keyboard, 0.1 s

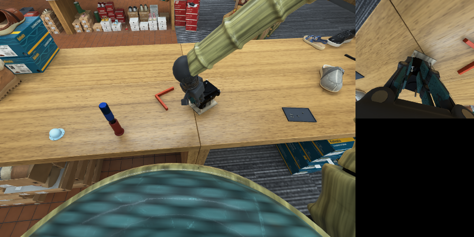R 90 506 478, 28 92 29, -72 0 69, 22. Base. Camera 653, 0 81 59, 100 0 0

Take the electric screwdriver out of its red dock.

> a15 r5 s3 k1 q2 z28
